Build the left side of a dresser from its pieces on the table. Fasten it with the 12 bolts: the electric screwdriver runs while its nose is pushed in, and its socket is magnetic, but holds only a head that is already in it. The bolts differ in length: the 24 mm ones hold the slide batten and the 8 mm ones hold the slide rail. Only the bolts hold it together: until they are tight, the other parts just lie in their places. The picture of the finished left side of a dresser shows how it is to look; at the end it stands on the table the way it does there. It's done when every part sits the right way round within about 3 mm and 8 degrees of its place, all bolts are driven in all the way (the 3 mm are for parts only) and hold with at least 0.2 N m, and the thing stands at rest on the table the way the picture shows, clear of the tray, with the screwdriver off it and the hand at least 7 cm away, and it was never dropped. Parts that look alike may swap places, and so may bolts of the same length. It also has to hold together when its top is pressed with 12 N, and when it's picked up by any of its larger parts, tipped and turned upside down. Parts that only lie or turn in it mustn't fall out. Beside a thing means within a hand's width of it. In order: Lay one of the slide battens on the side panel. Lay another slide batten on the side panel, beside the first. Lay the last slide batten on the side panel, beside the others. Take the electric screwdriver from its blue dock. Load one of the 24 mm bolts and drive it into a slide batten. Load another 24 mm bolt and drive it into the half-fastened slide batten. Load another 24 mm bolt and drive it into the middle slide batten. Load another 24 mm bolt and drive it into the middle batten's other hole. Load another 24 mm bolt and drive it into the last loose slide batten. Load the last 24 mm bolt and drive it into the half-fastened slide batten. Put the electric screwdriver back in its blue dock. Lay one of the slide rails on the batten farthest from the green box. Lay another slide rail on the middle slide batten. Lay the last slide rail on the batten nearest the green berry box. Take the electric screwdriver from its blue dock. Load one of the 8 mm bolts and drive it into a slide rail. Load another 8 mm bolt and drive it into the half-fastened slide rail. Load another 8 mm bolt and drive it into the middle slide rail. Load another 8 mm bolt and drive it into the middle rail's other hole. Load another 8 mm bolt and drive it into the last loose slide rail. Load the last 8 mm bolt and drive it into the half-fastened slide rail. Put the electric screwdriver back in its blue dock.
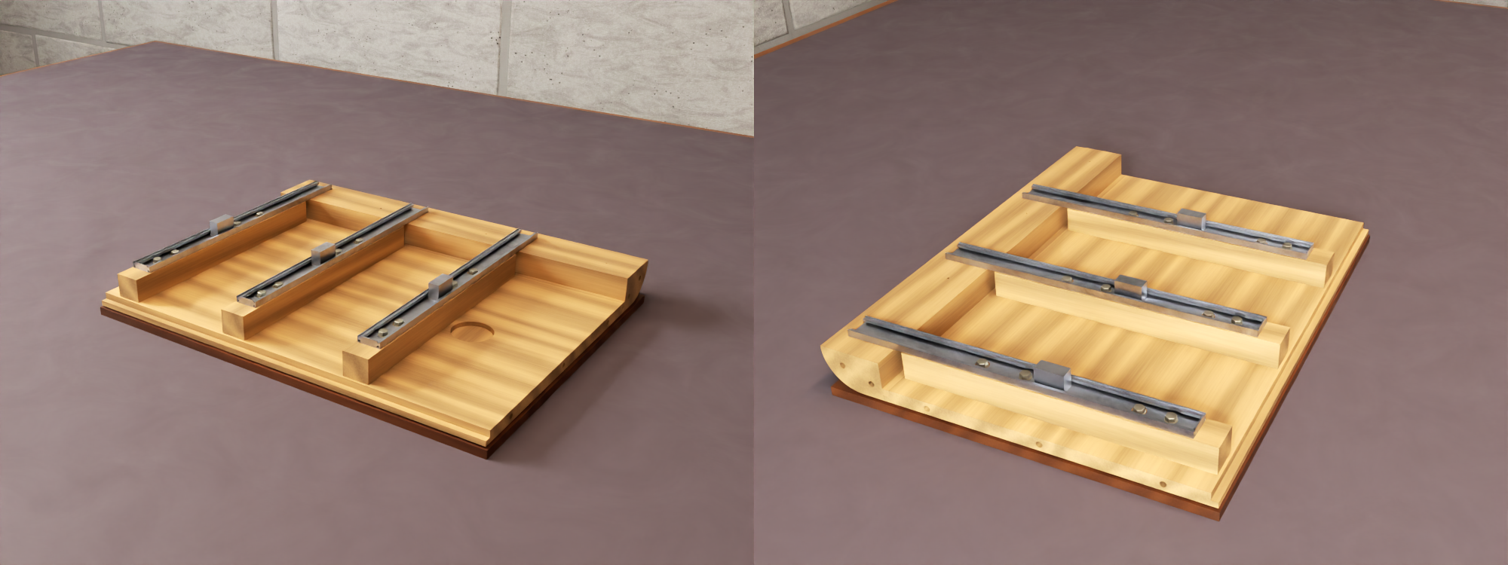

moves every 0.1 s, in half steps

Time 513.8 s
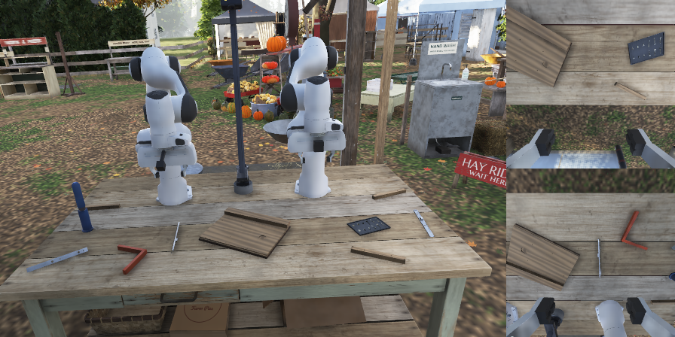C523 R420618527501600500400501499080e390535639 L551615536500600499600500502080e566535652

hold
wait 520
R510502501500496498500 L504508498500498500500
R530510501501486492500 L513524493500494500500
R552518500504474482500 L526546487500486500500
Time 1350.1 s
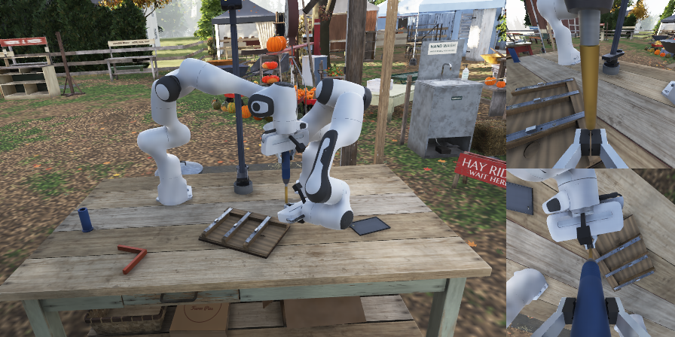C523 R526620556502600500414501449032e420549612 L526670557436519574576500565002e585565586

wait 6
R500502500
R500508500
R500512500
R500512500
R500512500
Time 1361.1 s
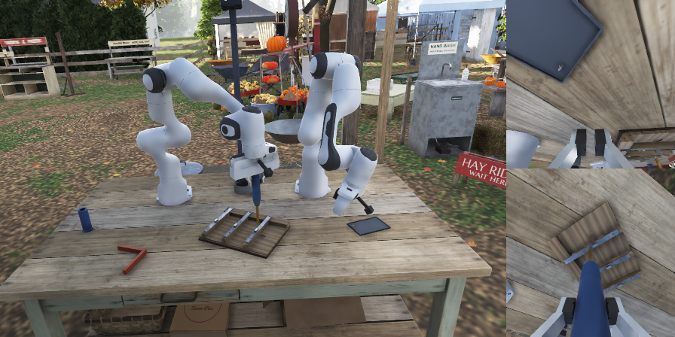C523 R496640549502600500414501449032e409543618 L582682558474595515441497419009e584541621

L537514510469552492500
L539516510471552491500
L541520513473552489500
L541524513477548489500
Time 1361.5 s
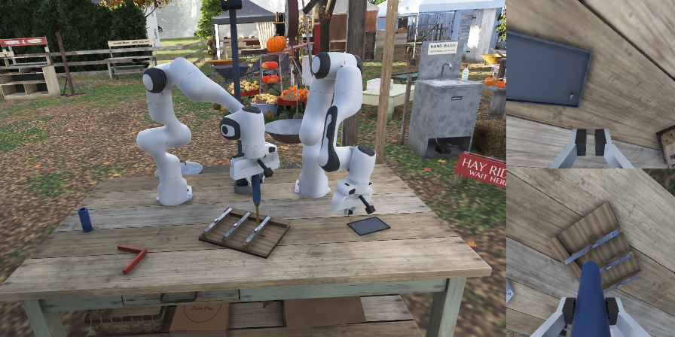C523 R496639549502600500414501449032e409543618 L591685560483599502414487451009e587541623

L533528510483536490500
L519530506489520493500
L507528505
L502516502
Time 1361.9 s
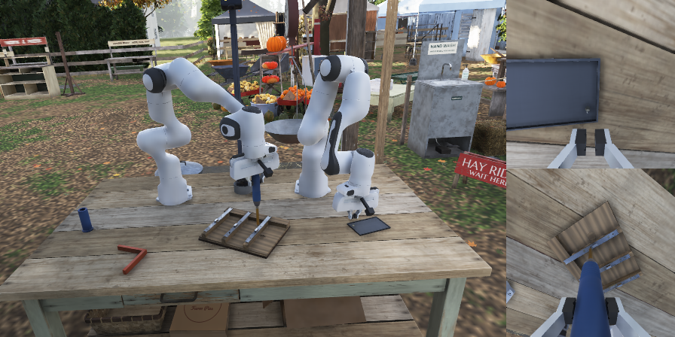C523 R496639549502600500414501449032e409543618 L595691562488599496406487469009e594545619

hold
L500498500500500500500
L500500500
hold
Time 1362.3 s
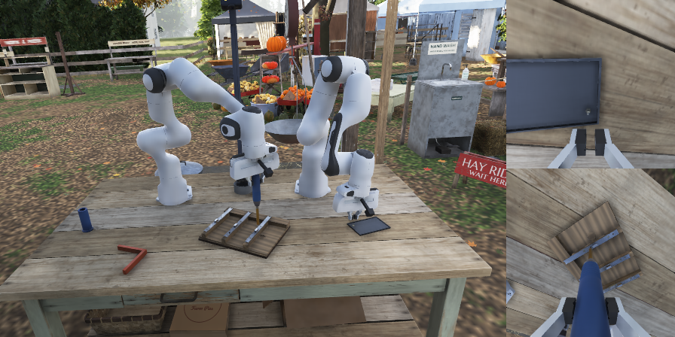C523 R496639549501600500414501449032e409543618 L596692562488599496406487469009e594545618

hold
hold
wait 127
R500500500 L500504500
R500504500 L500512500
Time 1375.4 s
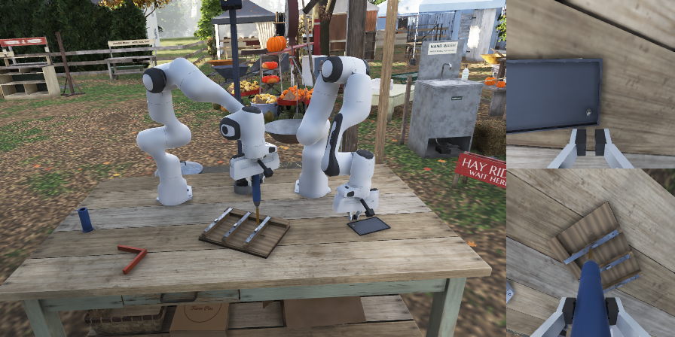C523 R496640549502600500414501449032e409543617 L596693562488599496406487469009e595545618

R500508498 L500522498500502500500
R500510498 L500524498
R500510500 L498522500500502500500
R500510502 L500514500
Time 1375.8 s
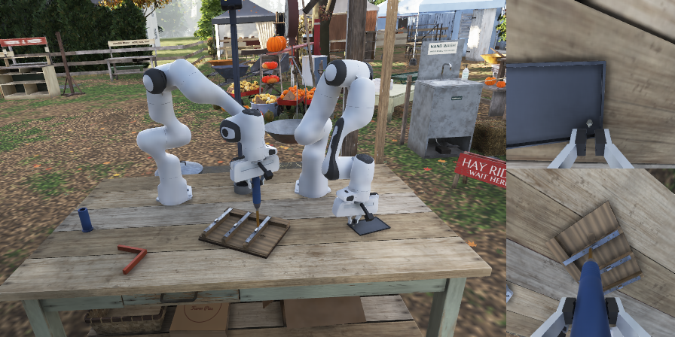C523 R496642549502600499414501449032e409543616 L595697562488599496405487470009e597549613

R500508502 L500510500
R500506500
R500504500 L500502500
R500502500 L500502500
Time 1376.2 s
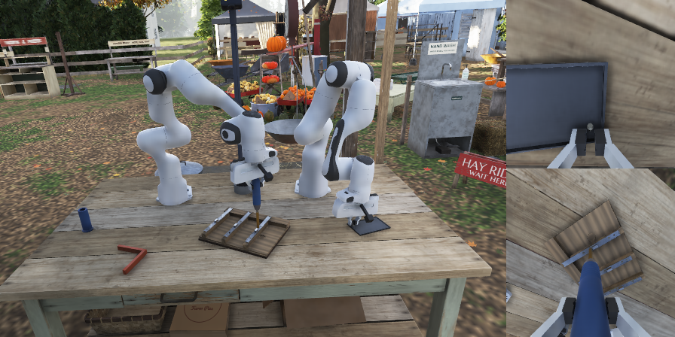C523 R496644549501600500414501449032e409543616 L596698561488599496405487470009e598549612

R500502500
R500502500
R500502500
R500504500
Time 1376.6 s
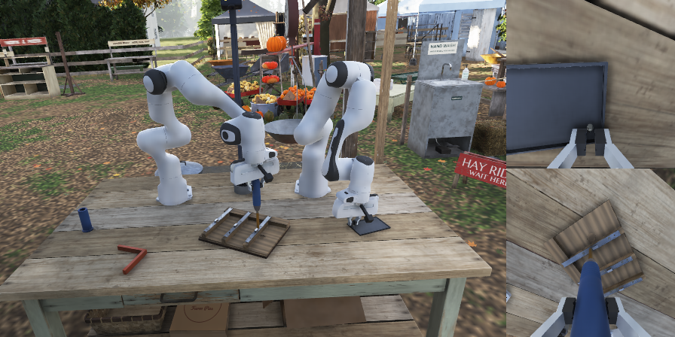C523 R496645549501600500414501449032e410544615 L596698562488599496405487470009e598550612

R500504502
R500504502
R500504502
R498504500
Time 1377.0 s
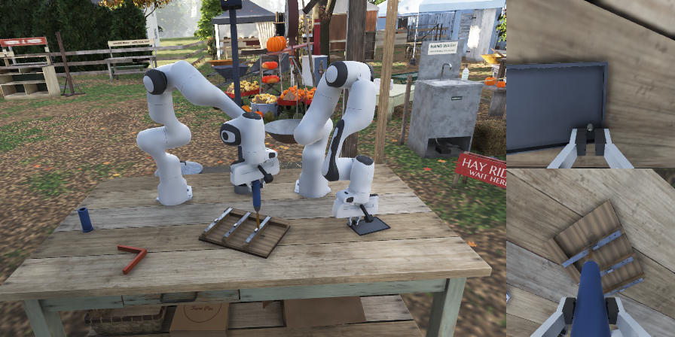C523 R496645549502600499414501449032e410544615 L596698562488599496405487470009e598550612

hold
hold
hold
hold
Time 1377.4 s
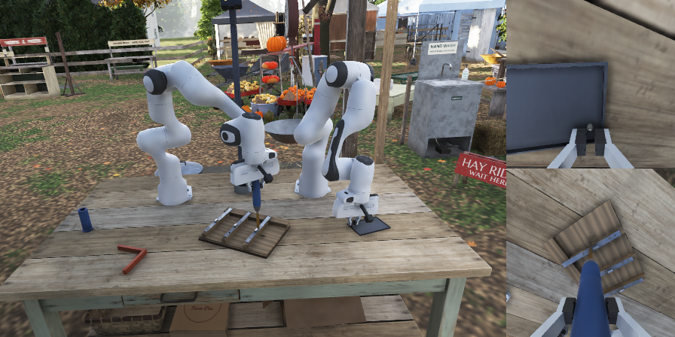C523 R496645549502600500414501449032e410544615 L596698562488599496405487470009e598550612

hold
hold
hold
hold
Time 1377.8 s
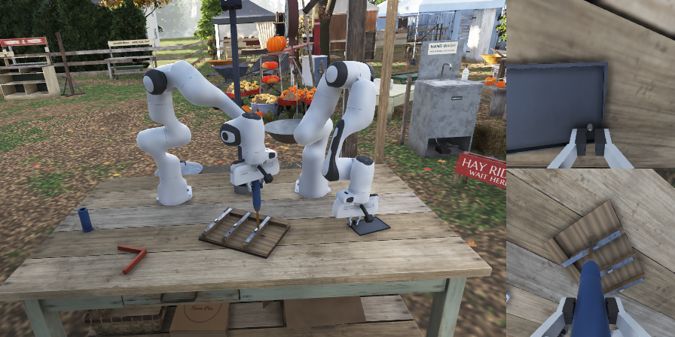C523 R496645549502600500414501449032e410544615 L596698562488599496405487470009e598550612

hold
hold
hold
hold
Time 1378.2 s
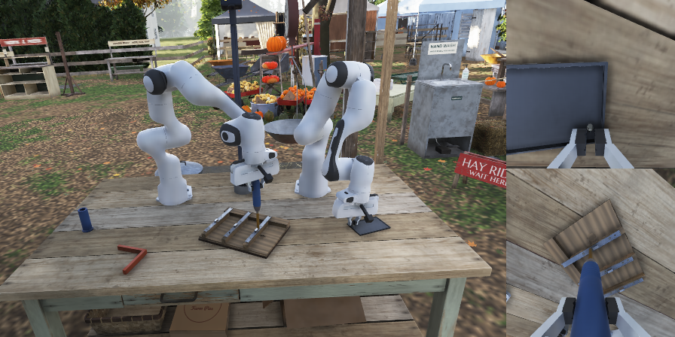C523 R496645549502600500414501449032e410544615 L596698562488599496405487470009e598550612

hold
hold
hold
L500500500500500500503
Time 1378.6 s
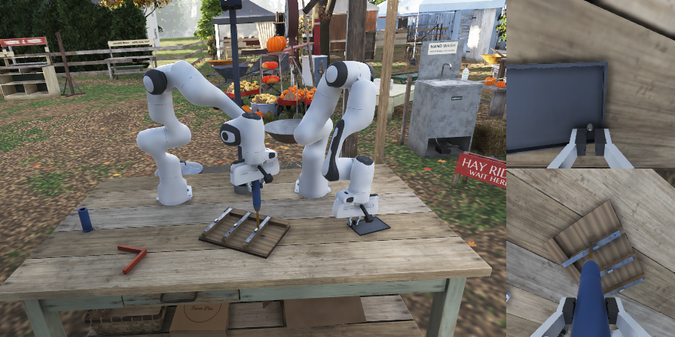C523 R496645549502600500414501449032e410544615 L596698562488599496405487470009e598550612

L500500500500500500503
L500500500500500500503
L502500500500500500496
hold
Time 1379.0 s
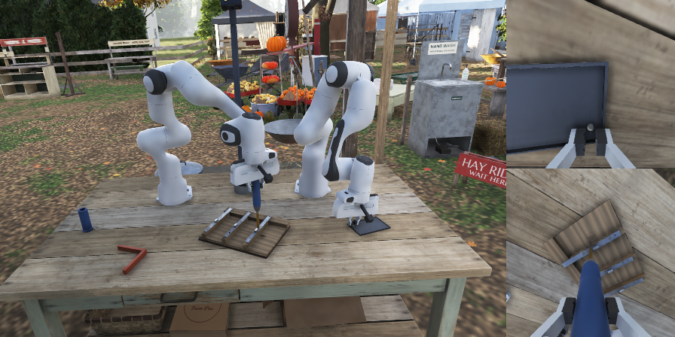C523 R496645549502600500414501449032e410544615 L596698562488599496405487470006e598550612

hold
L502500500
L506500499
L508502497
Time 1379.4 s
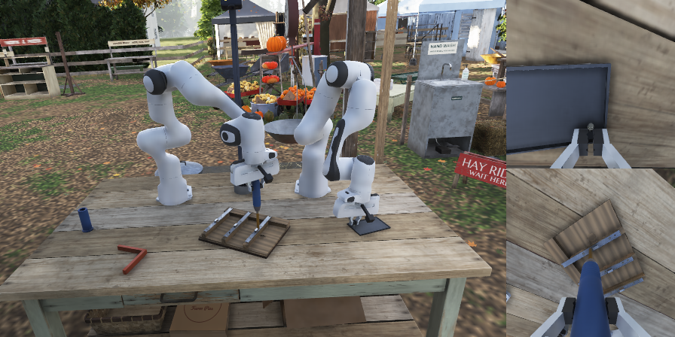C523 R496645549502600500414501449032e410544615 L597698561488599496405488470005e598550612

L506502499
L504502500500500500504
hold
hold
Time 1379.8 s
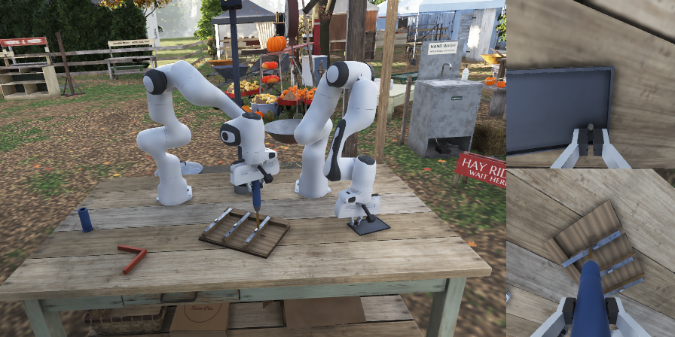C523 R496645549502600500414501449032e410544615 L597698561488599496405487470005e599550612

hold
hold
hold
hold
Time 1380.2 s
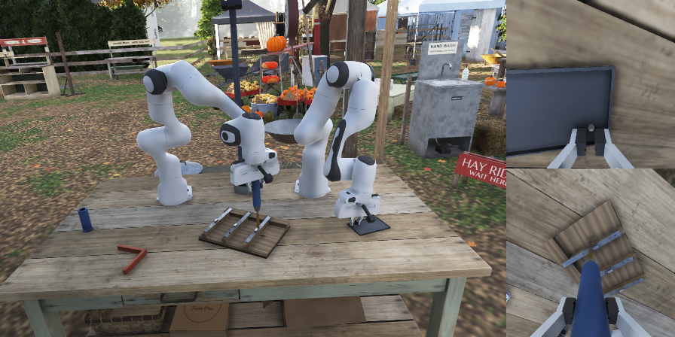C523 R496645549502600500414501449032e410544615 L597698561488599496405487470009e599550612

L500502504503500494500
L499500506506500487500
L497500506506500485500
L498500504504500484500
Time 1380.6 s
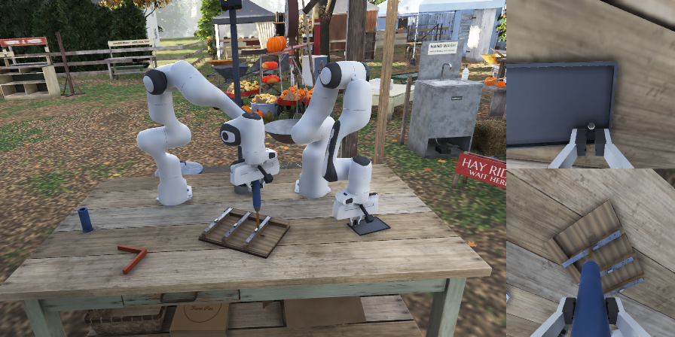C523 R496645549502600500414501449032e410544615 L597699562496600499405496470009e592549609

L498502502
L500502500500500496500
L500502500500500498500
hold
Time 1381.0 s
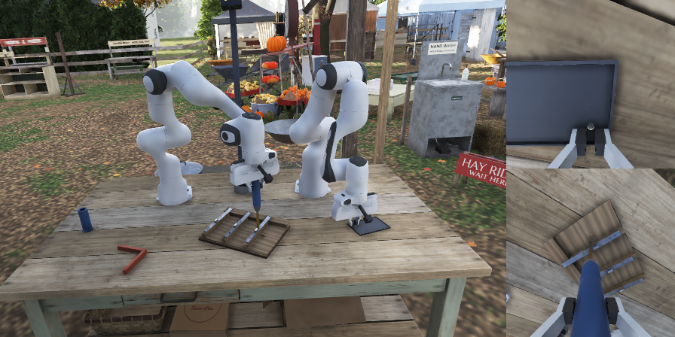C523 R496645549502600500414501449032e410544615 L597699562500600500405499470009e588549606

hold
hold
hold
hold
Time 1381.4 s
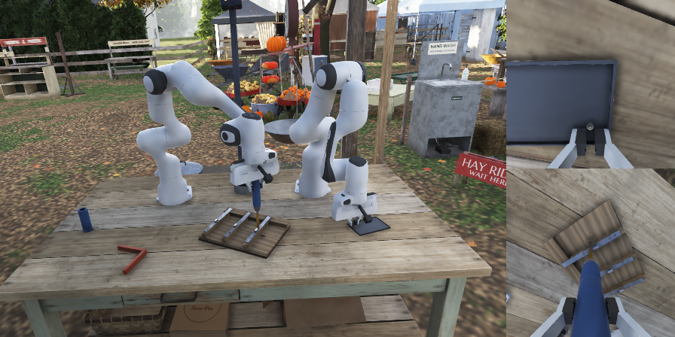C523 R496645549502600500414501449032e410544615 L597699562500600500405500470009e588549606

hold
hold
hold
hold
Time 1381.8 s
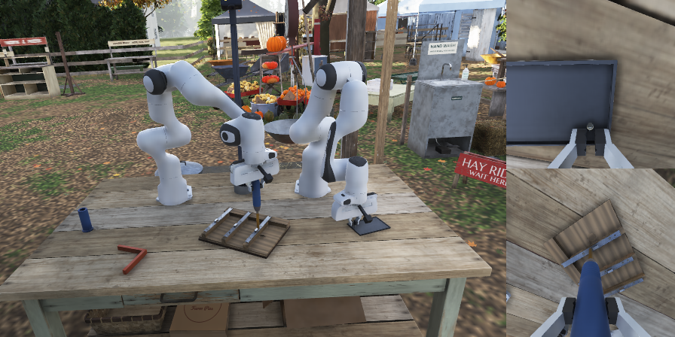C523 R496645549502600500414501449032e410544615 L597699562500600500405500470009e588549606

hold
hold
hold
hold
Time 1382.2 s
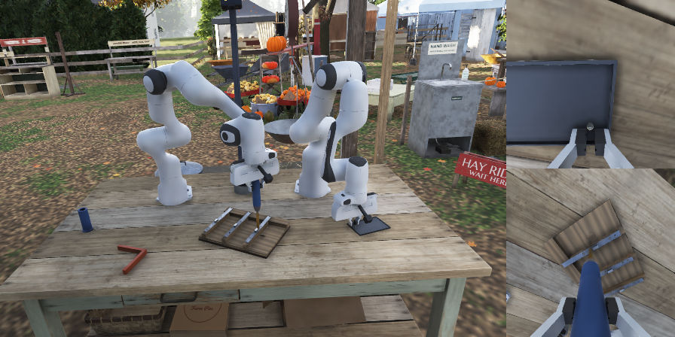C523 R496645549502600500414501449032e410544615 L597699562500600500405500470009e588549606

hold
hold
hold
hold
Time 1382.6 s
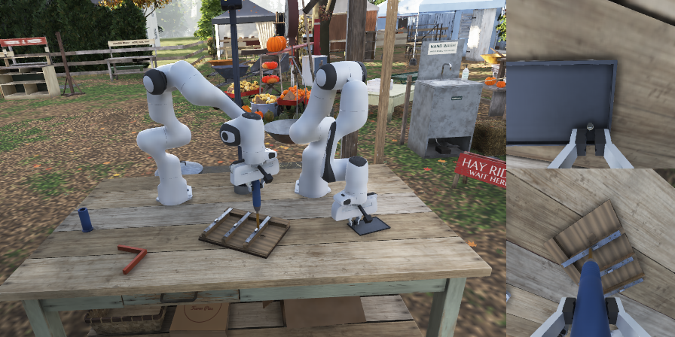C523 R496645549502600500414501449032e410544615 L597699562500600500405500470009e588549606

hold
hold
hold
hold
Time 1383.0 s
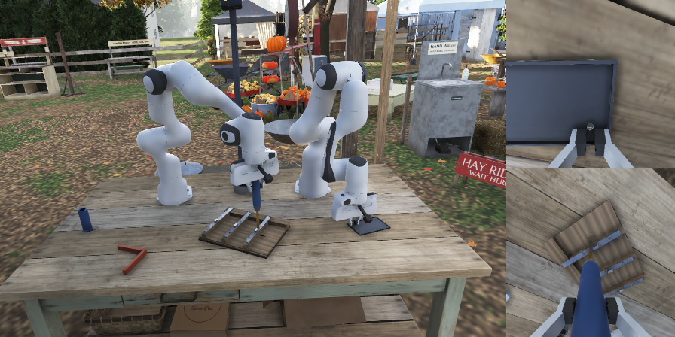C523 R496645549502600500414501449032e410544615 L597699562500600500405500470009e588549606

hold
hold
hold
hold
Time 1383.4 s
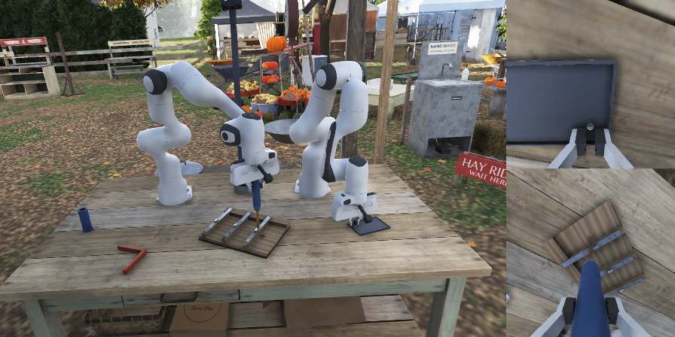C523 R496645549502600500414501449032e410544615 L597699562500600500405500470009e588549606

hold
hold
hold
hold
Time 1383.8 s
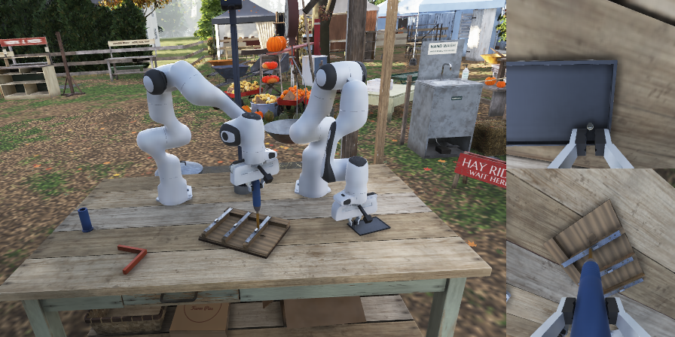C523 R496645549502600500414501449032e410544615 L597699562500600500405500470009e588549606

hold
hold
hold
hold
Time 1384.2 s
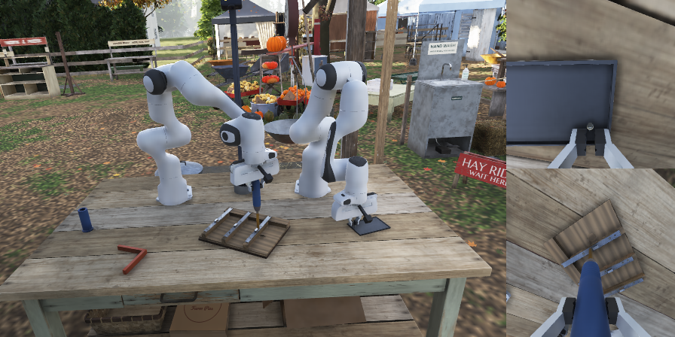C523 R496645549502600500414501449032e410544615 L597699562500600500405500470009e588549606

hold
hold
hold
hold
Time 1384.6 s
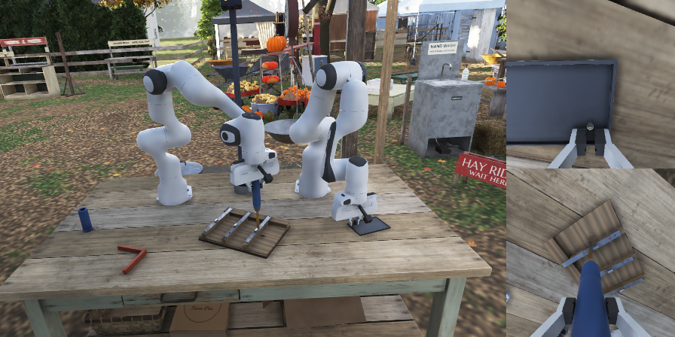C523 R496645549502600500414501449032e410544615 L597699562500600500405500470009e588549606

hold
hold
hold
hold
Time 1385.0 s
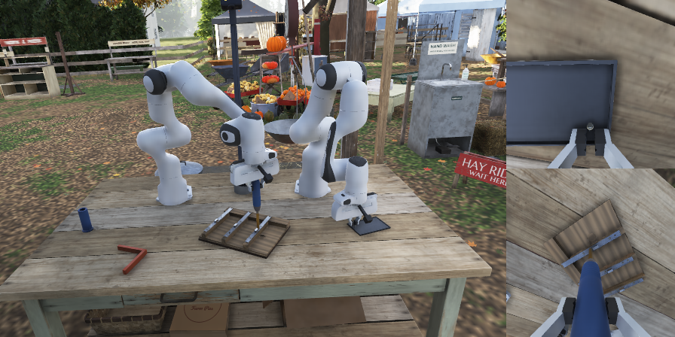C523 R496645549502600500414501449032e410544615 L597699562500600500405500470009e588549606

hold
hold
hold
hold
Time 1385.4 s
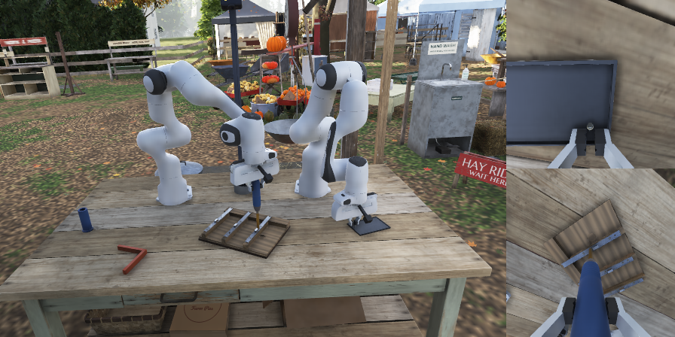C523 R496645549502600500414501449032e410544615 L597699562500600500405500470009e588549606

hold
hold
hold
hold
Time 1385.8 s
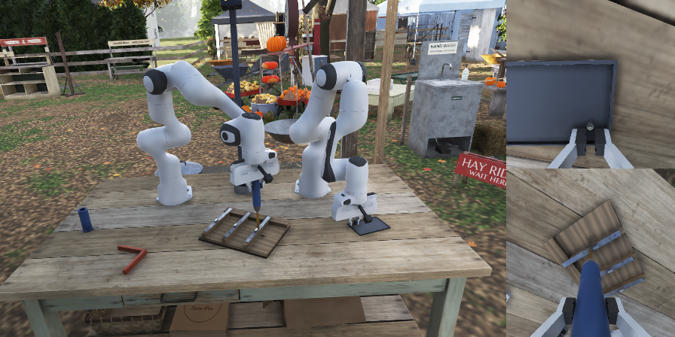C523 R496645549502600500414501449032e410544615 L597699562500600500405500470009e588549606

hold
hold
hold
hold
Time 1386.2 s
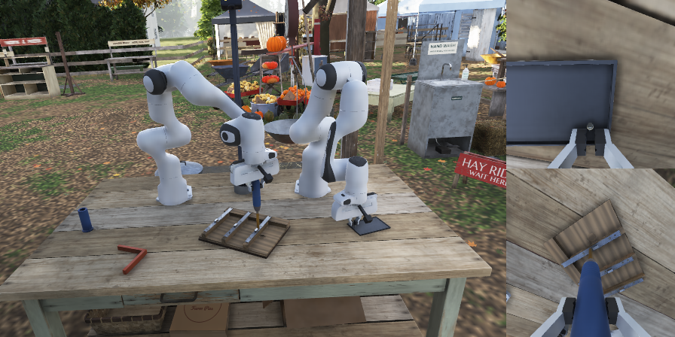C523 R496645549502600500414501449032e410544615 L597699562500600500405500470009e588549606

hold
hold
hold
L500500500500500500491
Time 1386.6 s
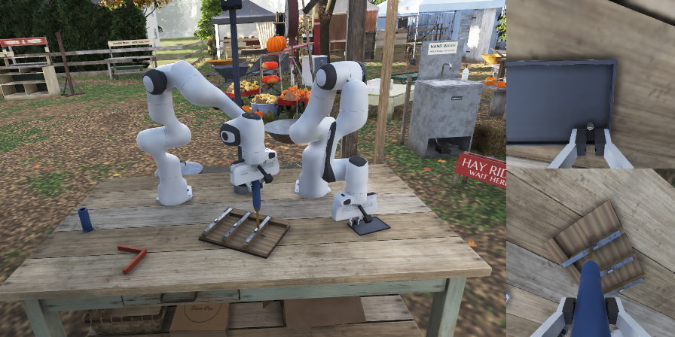C523 R496645549502600500414501449032e410544615 L597699562500600500405500470009e588549606

R498506500
R498510502
R498510502
hold
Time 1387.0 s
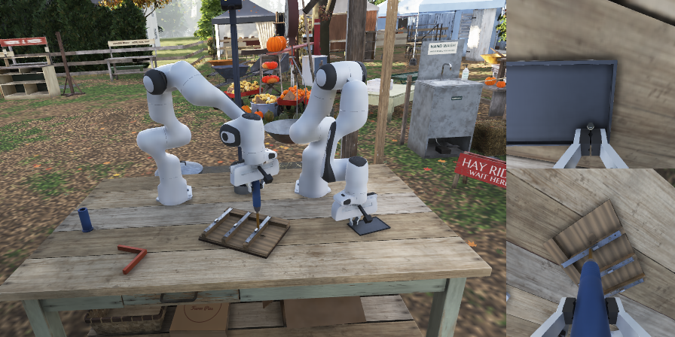C523 R496646549502600499414501449032e410544615 L597699562500600500405500470002e588549606

hold
R496508500
R498508500 L502488500500498500500
R500508500 L500474500502494500500
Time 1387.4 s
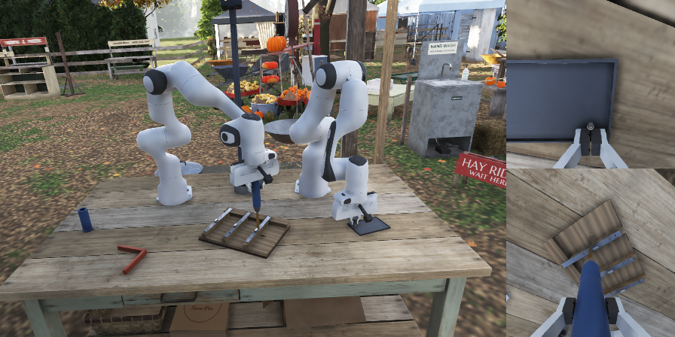C523 R496646549502600500414502449032e410544615 L597698563500600500405500469002e587548607

R500506502 L490460497507480505500
R498508502 L476456497513462510500
L464460498517450510500
L456470499521444510500
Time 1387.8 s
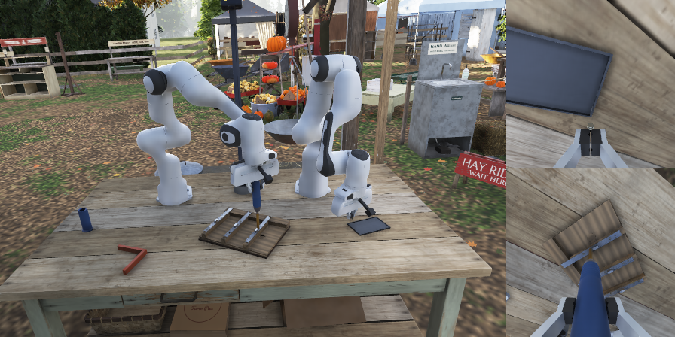C523 R496646549502600499414501449032e410544615 L591689562493599508418499442002e584543616

L454476497525442509500
R498508500 L456480495527442509500
L458484495528442505500
L460488497528442503500
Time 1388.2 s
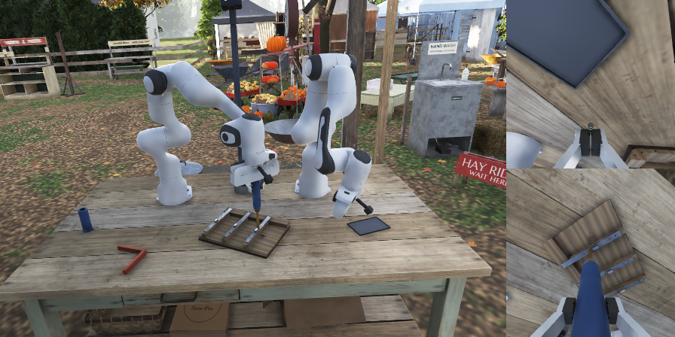C523 R496646549502600500414501449032e410544615 L582685561481596521451510413002e579541618

L460490497530444501500
L462490498532446502500
L462490496534446500500
R498508502 L464490496535446496500
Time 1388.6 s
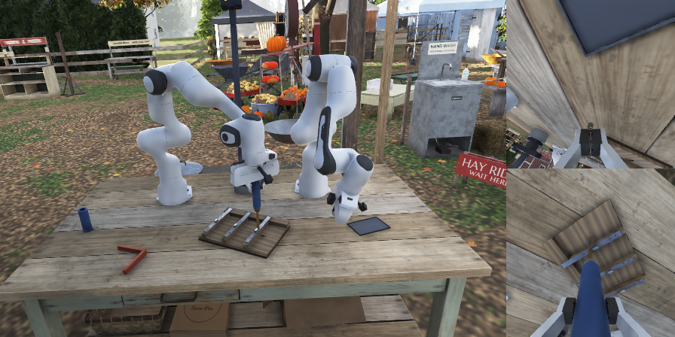C523 R496646549502600500414501449032e410544615 L574683561470589534490532406002e579542615

L464492498537448494500
L466490498537450492500
L466490498539452492500
R500508500 L466490496541452491500
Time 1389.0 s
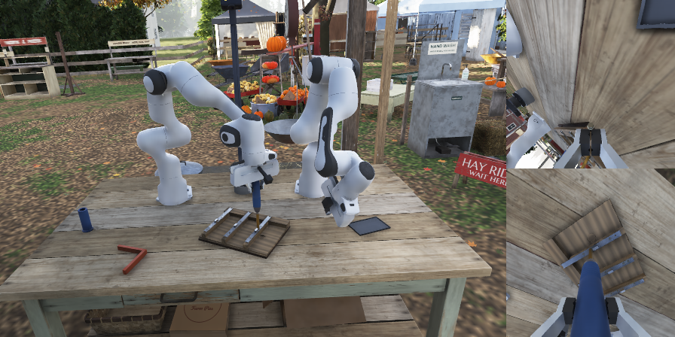C523 R496646549502600499414501449032e410544615 L566681560461580545527557422002e580544611

L466492496542454489500
L466492496542456487500
L464492498544458485500
L464490498546460483500
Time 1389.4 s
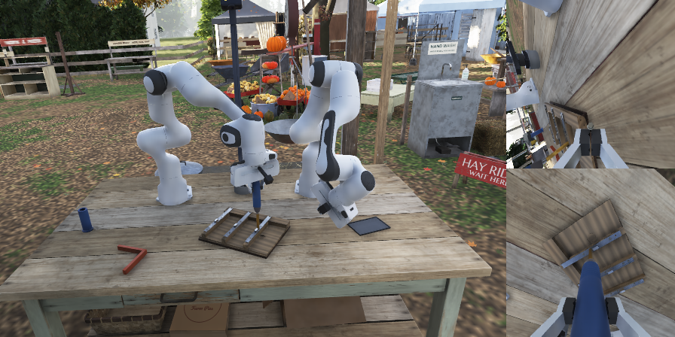C523 R496647549502600499414501449032e410544615 L559679560452569555555572457002e581548605

R498508500 L464490498548462481500
L464490496548462481500
L464490496549466479500
R498508502 L464490496549468479500
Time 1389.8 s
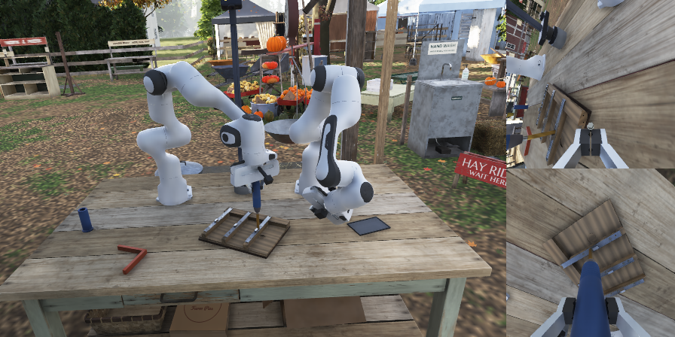C523 R496647549502600500414501449032e410544615 L552677559446557562570571496002e582552599

L462490498551470478500
L460488497553470478500
R498510500 L458488497553474476500
L458488495553476476500
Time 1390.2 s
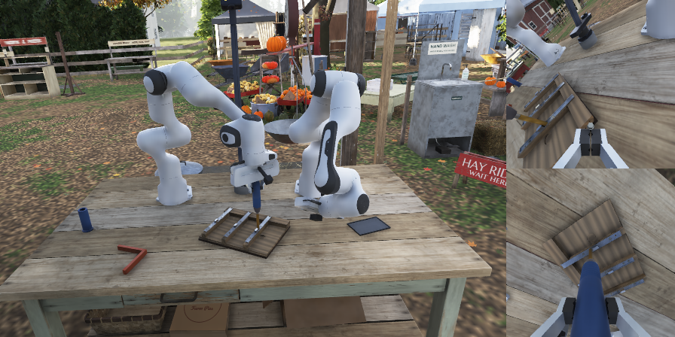C523 R496647549502600499414501449032e410544615 L543674559440539570578547541002e581556593

R498502500 L454486495553480474500
R500492500 L452486495553482474500
R500494500 L448488496551484476500
L450488494545488479500
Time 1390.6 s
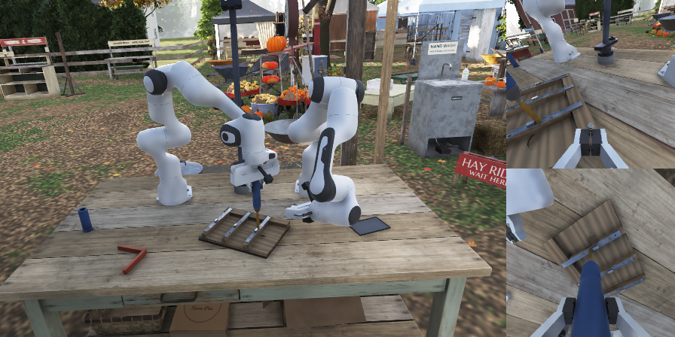C523 R496646549502600499414501449032e410544615 L532671558437524574577511563002e579561588

R500500500 L456488495532492485500
R498504500 L464490496515496494500
R500508500 L480494498504498498500
R498510502
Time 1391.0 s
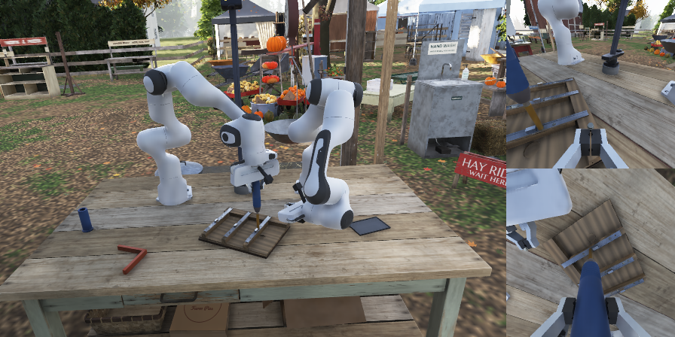C523 R496646549502600500414501449032e410544615 L526670557436519575576500565002e576563586

R500510502 L500500500
R498510500
R498510500
hold
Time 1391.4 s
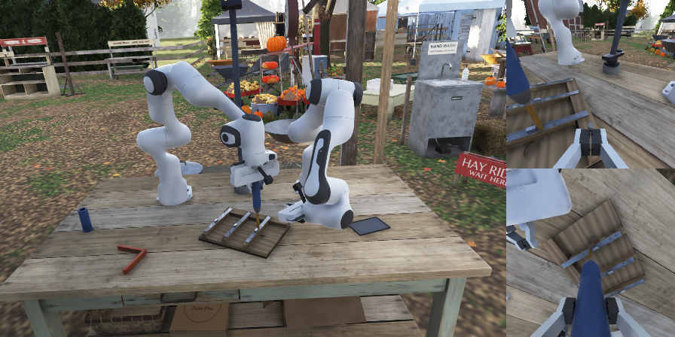C523 R496647549502600500414501449032e410544615 L526670557436519574576500565002e576563586

hold
hold
hold
hold
